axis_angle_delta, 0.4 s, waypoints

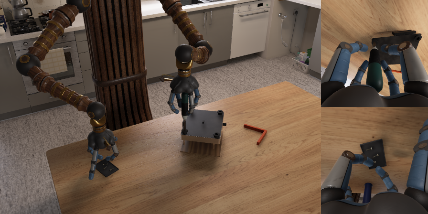R 623 -356 817, -1 0 -100, -67 -75 0, 15, tips 0 -17 163, 144 0 159, 0 18 163, -146 0 158. L 701 51 1028, 0 0 -100, -100 2 0, 59, tips 0 39 179, 40 0 179, -1 -39 178, -39 0 179. Base. Camera 1850 -609 1832, -78 36 -51, 44 90 -4

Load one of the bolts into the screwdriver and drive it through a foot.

right position: 0.0 0.0 0.0; gripper: 1.6; thumb: 0.0 0.0 0.0; index: 0.1 0.0 -0.1; middle: 0.0 0.0 0.0; ring: 0.0 0.0 0.0
left position: 0.0 0.0 -0.2; rotation: 0.99 -0.11 0.00 0.8; gripper: 6.0; thumb: 0.0 0.0 0.0; index: 0.0 0.0 0.0; middle: -0.1 -0.1 0.0; ring: 0.0 0.0 0.0
base: 0.0 0.0 0.0
